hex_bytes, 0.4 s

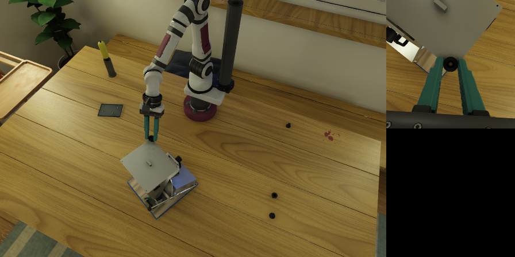R -166 843 528, -11 89 -45, -97 1 25, 23. Camera 1054, 0 83 56, 100 1 0

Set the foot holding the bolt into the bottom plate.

8117FA80B7CB7DC7E9FFB
